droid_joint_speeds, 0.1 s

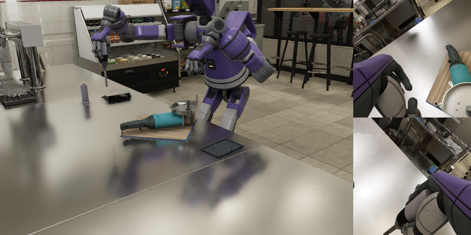R joints 117 49 -62 89 69 -83 30, 622 -237 318, 0 2 -100, 99 12 0, 29, tips 15 23 124, 24 67 125, 6 68 125, -10 43 55. L joints 77 47 -20 120 55 -103 29, 511 230 257, 0 0 -100, -98 18 0, 7, tips 17 -31 106, 18 -63 108, 6 -44 74, -10 -40 66. Torso joints 385. Base. Camera 1621 1036 572, -72 -60 -34, -63 78 -2

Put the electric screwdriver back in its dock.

[0.09, -0.07, -0.03, -0.74, -0.07, 0.09, -0.37, 0.85, 0.000, 0.000, 0.000, 0.000, 0.000, 0.000, 0.000, 0.000, 0.000, 0.000, 0.000, 0.000, -0.03, 0.00, 0.00, 0.00, -0.01, 0.02, 0.00, 0.92, 0.000, 0.000, 0.000, 0.000, 0.000, 0.000, 0.000, 0.000, 0.000, 0.000, 0.000, 0.000, 0.006, 0.000, 0.000, 0.00]
